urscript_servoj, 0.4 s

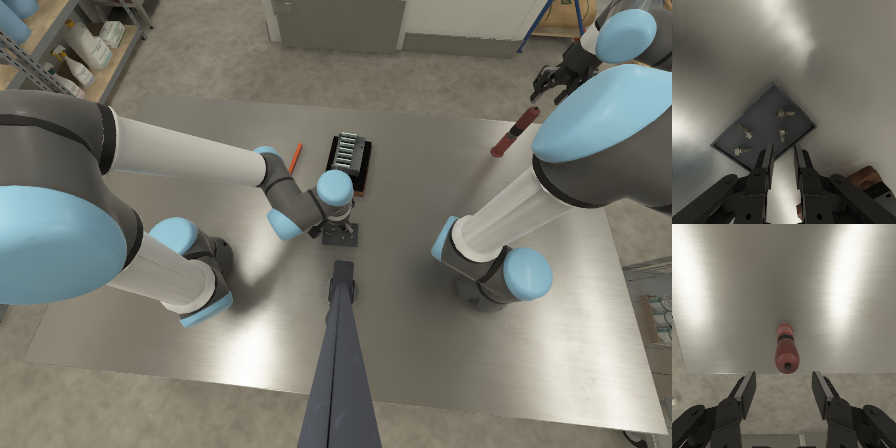R joints -27 2 102 104 90 -27, 560 -526 255, 0 1 -100, 0 100 1, 61. L joints 53 5 136 145 95 11, 206 32 51, 11 -1 -99, 67 74 7, 22. Camera -104 6 838, 36 4 -93, 10 -100 0
servoj([-0.4774, 0.0262, 1.7842, 1.8107, 1.5716, -0.4778]) # right
rq_move(74) # right
servoj([0.9336, 0.0819, 2.3783, 2.5334, 1.6548, 0.1976]) # left
rq_move(189) # left

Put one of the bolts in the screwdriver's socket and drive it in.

servoj([-0.4725, 0.0545, 1.8789, 1.9334, 1.5717, -0.4729]) # right
rq_move(86) # right
